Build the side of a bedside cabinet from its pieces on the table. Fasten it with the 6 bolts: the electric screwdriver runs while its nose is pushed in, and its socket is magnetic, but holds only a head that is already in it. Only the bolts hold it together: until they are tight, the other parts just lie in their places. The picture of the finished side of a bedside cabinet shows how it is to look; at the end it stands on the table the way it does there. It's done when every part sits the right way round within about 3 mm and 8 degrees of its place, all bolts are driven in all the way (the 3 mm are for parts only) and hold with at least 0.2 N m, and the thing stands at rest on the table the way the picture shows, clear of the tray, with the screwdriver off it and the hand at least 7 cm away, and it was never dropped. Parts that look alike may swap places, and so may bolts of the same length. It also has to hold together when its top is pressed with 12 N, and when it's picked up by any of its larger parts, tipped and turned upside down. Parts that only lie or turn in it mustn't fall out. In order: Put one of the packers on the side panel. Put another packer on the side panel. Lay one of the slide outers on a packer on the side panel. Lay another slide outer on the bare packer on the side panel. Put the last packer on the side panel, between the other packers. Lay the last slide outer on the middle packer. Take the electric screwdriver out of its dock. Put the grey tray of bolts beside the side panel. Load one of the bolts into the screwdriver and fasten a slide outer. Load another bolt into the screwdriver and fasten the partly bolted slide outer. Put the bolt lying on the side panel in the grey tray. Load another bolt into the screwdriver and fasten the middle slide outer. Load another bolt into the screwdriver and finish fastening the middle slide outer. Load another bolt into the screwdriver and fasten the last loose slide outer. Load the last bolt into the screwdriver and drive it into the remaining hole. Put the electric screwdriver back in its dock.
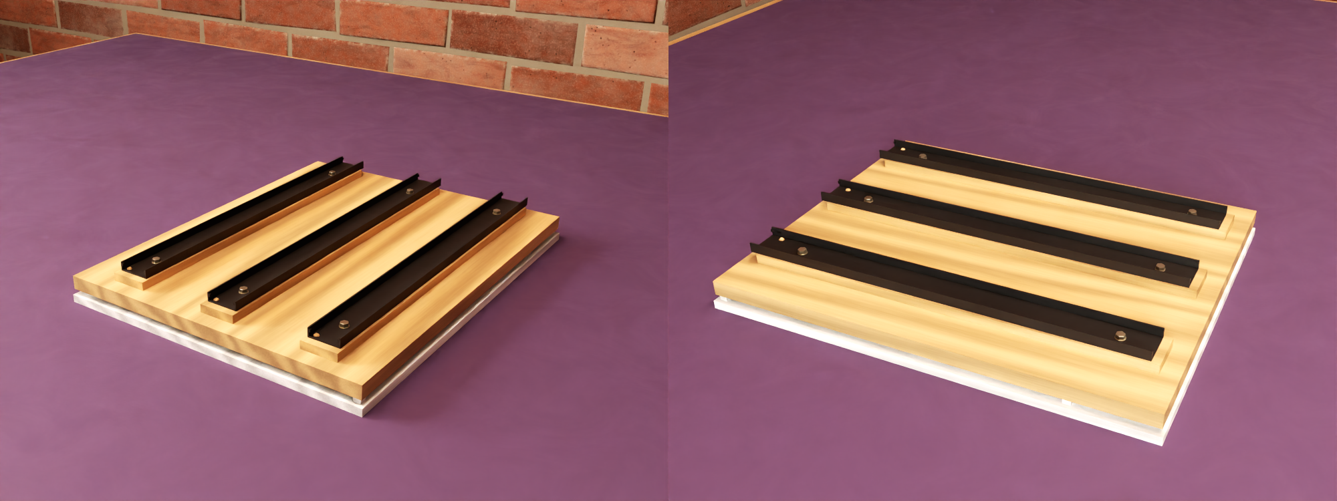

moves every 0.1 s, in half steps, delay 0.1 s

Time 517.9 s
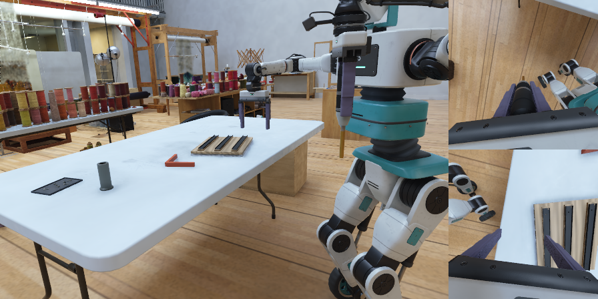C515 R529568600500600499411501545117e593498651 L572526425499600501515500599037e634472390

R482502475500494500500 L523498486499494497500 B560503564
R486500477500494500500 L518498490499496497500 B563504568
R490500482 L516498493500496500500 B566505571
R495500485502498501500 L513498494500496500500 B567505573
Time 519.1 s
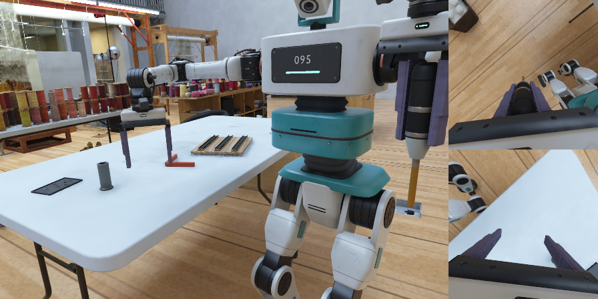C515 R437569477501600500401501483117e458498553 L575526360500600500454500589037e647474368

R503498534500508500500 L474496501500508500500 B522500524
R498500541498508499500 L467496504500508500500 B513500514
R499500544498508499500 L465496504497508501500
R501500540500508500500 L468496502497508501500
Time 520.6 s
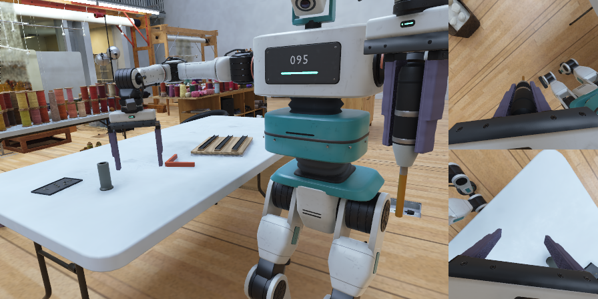C515 R432568475501600499401501487117e453498548 L566526354499600500457500590037e639469363

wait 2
B502500500
R501500503 L499496502 B508500498
R499500506500502500500 L495496501500502500500 B519500494
R498502508 L489498498 B531500491
R498502508500502500500 L486500496501502498500 B541500489
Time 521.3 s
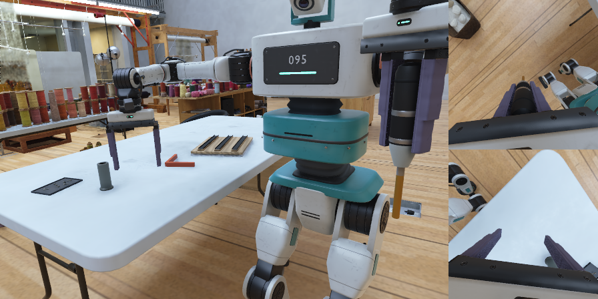C515 R430568474501600499401501488117e451498546 L563525352499600499458500591037e635468359

R499502509 L487500499 B549499487
R500500512501502498500 L490498501500502500500 B556499484
R500502512501502498500 L490498501 B561499483
R500502507500502500500 L493498500500502500500 B563499482
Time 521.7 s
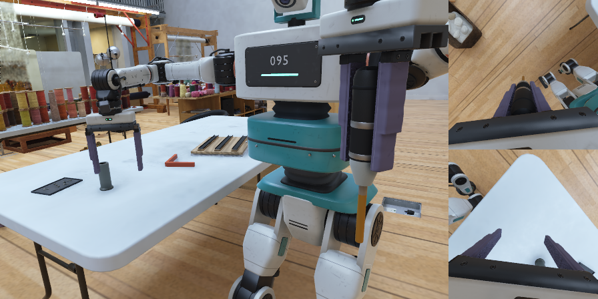C515 R416568467501600499400501494117e442498537 L542526336499600500463500593037e614468340

L497498501 B564499482
R501500503 L499496502 B563499482
B560499483
R500500500 B556499484
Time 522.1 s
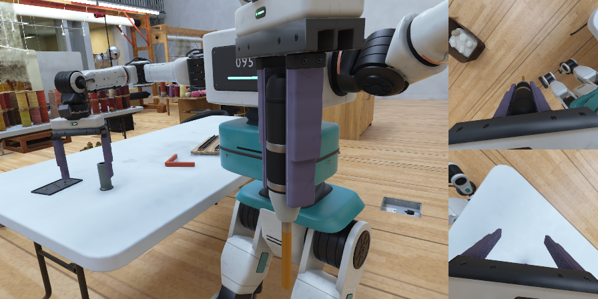C515 R397568455501600499400501500117e428497524 L514526316499600500469500595037e587467316

R499498497 L504496500 B549499486
R499498495 L507498500 B540499489
R500498493500498500500 L511496502499498502500 B530500492
R501498491 L512496500 B520500494
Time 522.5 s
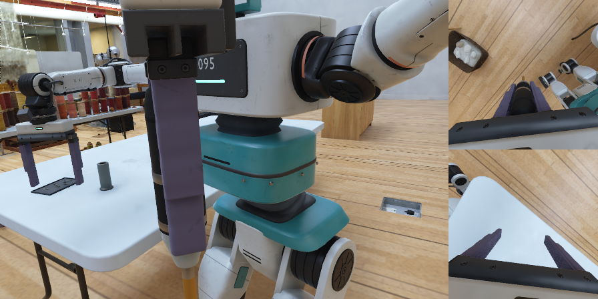C515 R380568444501600499400501505117e412498511 L491526301500600500473500596037e564468297

R502498489500498500500 L513496498500498500500 B509500497
R499500490500498500500 L512496500500498500500
R500500493499498502500 L511496502
R499500495499498502500 L507496500500498500500
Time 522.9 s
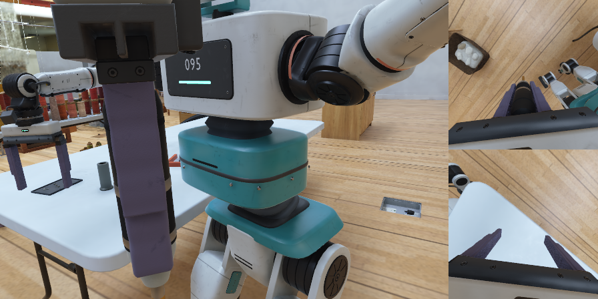C515 R378568440502600500400502504117e410498508 L490526298499600500473500596037e563469295

hold
R498500499
hold
hold
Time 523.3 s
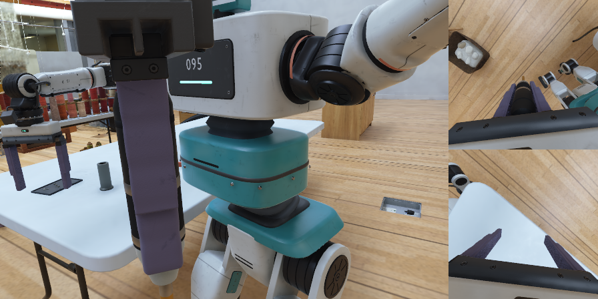C515 R378568439501600499400501503117e409498508 L491526298499600500472500596037e564469295

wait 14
R498500503
R493500515500502500500
R487502529500504500500
R478504545500506500500
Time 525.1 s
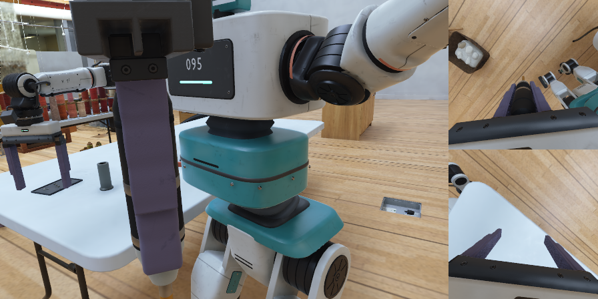C515 R377568441501600499400501504117e410498508 L491526298499600500472500596037e564469295

R468504560500508500500
R462504575500510500500
R459504583500510500500
R457502586500510500500
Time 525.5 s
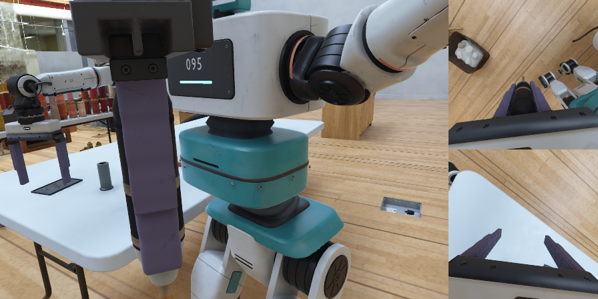C515 R370569454501600499400501510117e415497514 L491526298499600500472500596037e564469295

R456504588502510501500
R456506588502512501500
R457506586502512501500
R455504585502510501500
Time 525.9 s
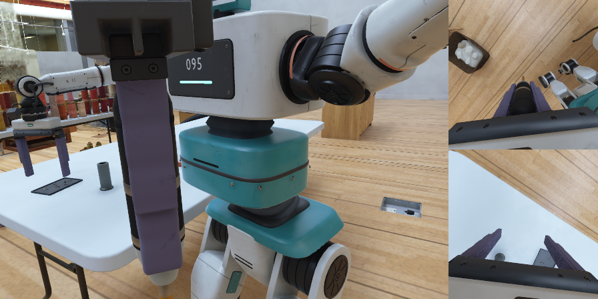C515 R361570473502600499402502518117e420496518 L491526298499600500472500596037e564469295

R455502583502510501500
R455502585501512503500
R454504587501512503500
R457504586502510501500
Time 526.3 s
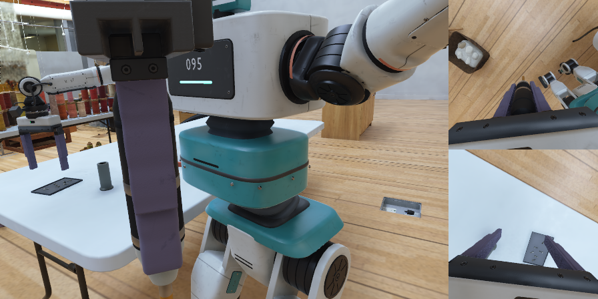C515 R351571492501600499403501526117e421496518 L491526298499600500472500596037e564469295

R459506580502510501500
R462512575502510501500
R468518565502508501500
R477524547502506501500
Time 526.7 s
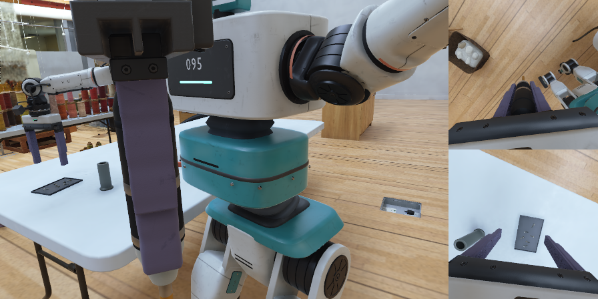C515 R342572510501600499406502534117e416497514 L491526298499600500472500596037e564469295

R482524529
R492522514
R498516503
R500508500
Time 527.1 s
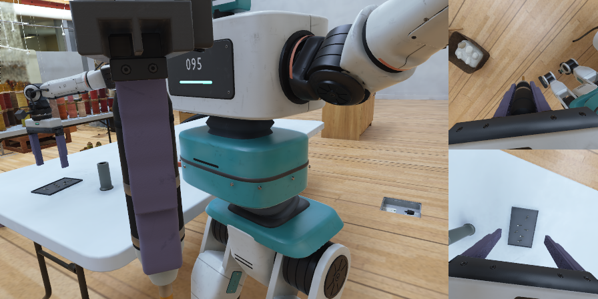C515 R338577517501600499407501536117e412498510 L491526298499600500472500596037e564469295

hold
hold
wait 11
R500502500
R500508500
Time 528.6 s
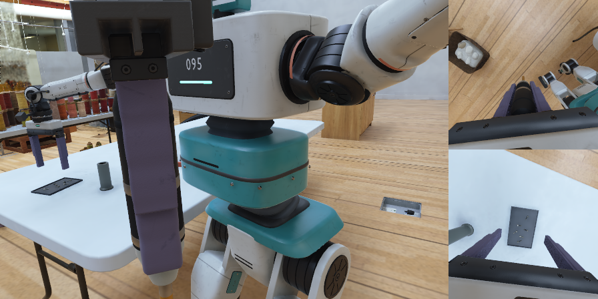C515 R338578517501600499407501536117e412499510 L491526298499600500472500596037e564469295

R503518499
R503526499
R504534500
R504540500
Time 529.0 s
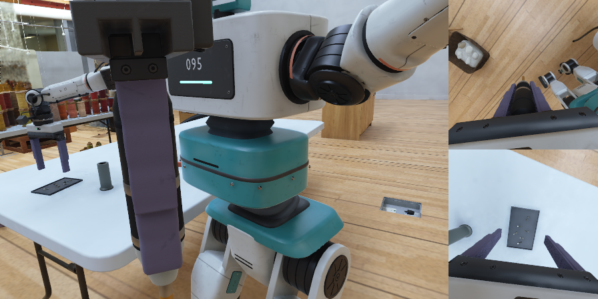C515 R338582517501600499407501536117e411499510 L491526298499600500472500596037e564469295

R503540499
R502538501
R500532500
R500526500
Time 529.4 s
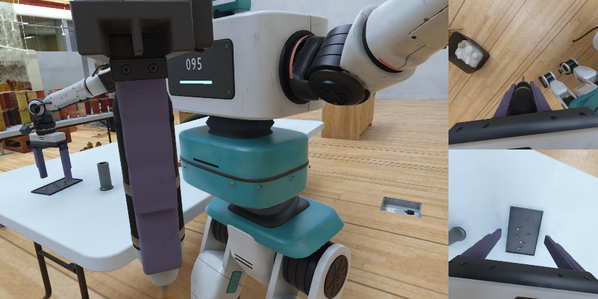C515 R339591517501600499407501536117e410501508 L491526298499600500472500596037e564469295

R500522500
R500518500
R500514500
R500510500
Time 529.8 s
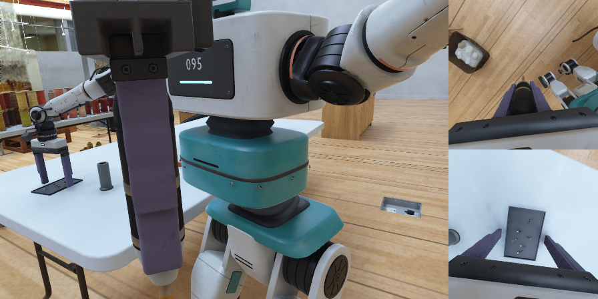C515 R339596517501600499407501536117e409502507 L491526298499600500472500596037e564469295

hold
R502502501
R502500501500500500463
hold
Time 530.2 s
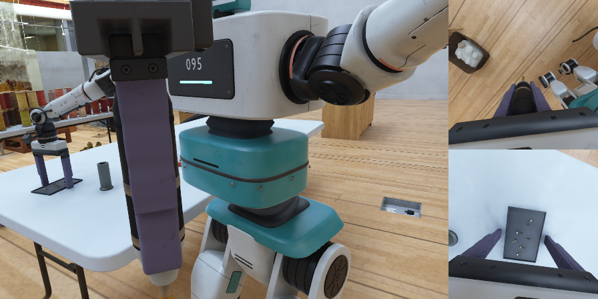C515 R339597517501600499407501536117e408503506 L491526298499600500472500596037e564469295

hold
hold
R500500500
hold
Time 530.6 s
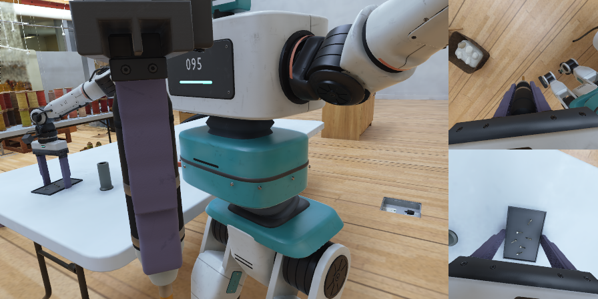C515 R339597517501600499407501536096e409503507 L491526298499600500472500596037e564469295

hold
hold
hold
hold
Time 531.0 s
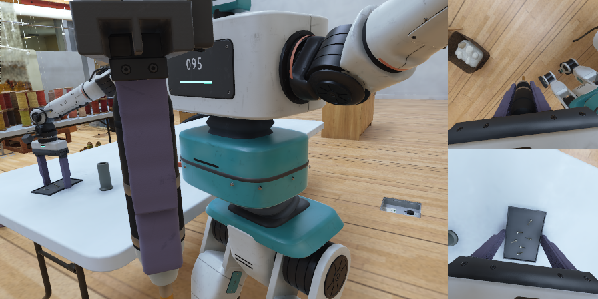C515 R339597517501600499407501536096e409503506 L491526298499600500472500596037e564469295

hold
hold
hold
hold
hold
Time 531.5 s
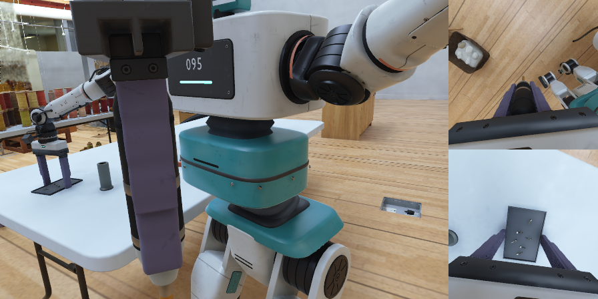C515 R339597517500600499407501536096e409503506 L491526298499600500472500596037e564469295

hold
hold
hold
hold
R500496500
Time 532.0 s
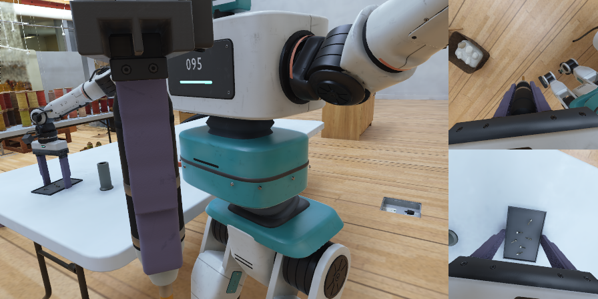C515 R339597517501600499407501536096e409503506 L491526298499600500472500596037e564469295

R500488500
R500476500
R500460500
R501446498
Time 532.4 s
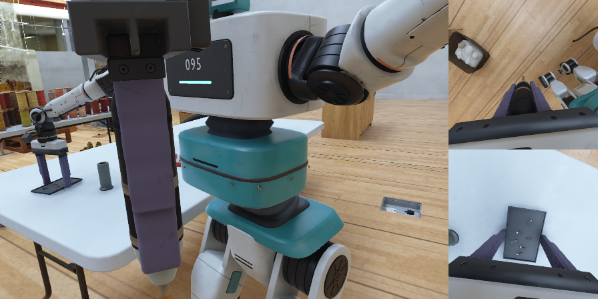C515 R339596517501600499407501536096e409502507 L490526298500600500472500596037e564469295

R504444493
R509452482
R515464464
R522472441
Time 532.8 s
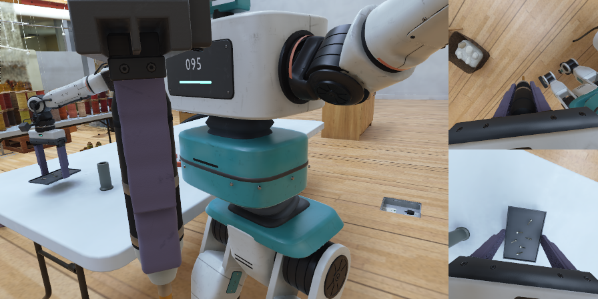C515 R340586515501600500407501536096e413499511 L491526298500600500472500596037e564469295

R528478426
R532482416
R532484412
R533486407
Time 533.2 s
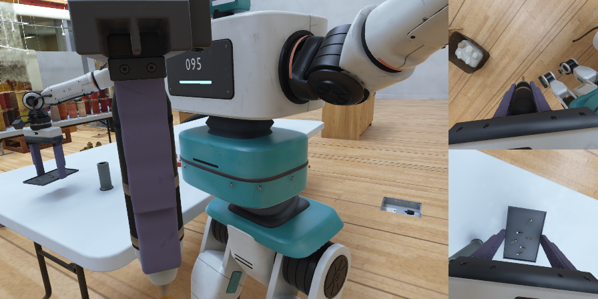C515 R346582500500600500407500536096e417496515 L491526298500600500472500596037e564469295

R534486409
R534484409
R534484409
R534486409
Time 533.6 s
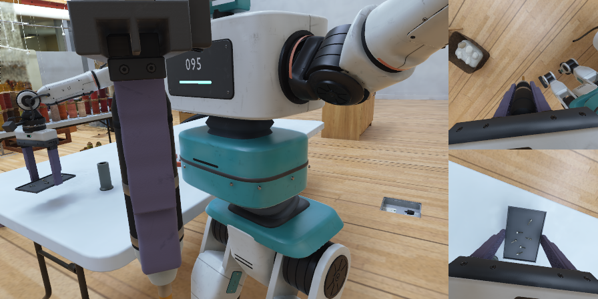C515 R353580480500600500407500536096e417496515 L491526298500600500472500596037e564469295

R534486409
R535484411
R534484409
R534486409
